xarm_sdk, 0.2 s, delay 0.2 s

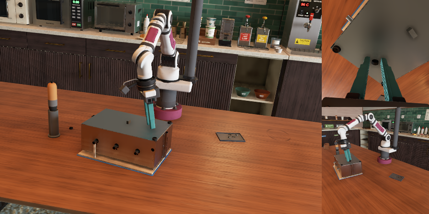R 462 9 900, -9 16 -98, -87 -50 0, 23. Camera 1500 181 1355, -93 -13 -35, -16 98 8
arm.set_servo_cartesian([462.2, 8.5, 899.6, 179.8, 10.6, -60.2])
arm.set_gripper_position(248)

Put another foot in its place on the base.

arm.set_servo_cartesian([463.1, 7.0, 896.7, 179.8, 17.8, -60.1])
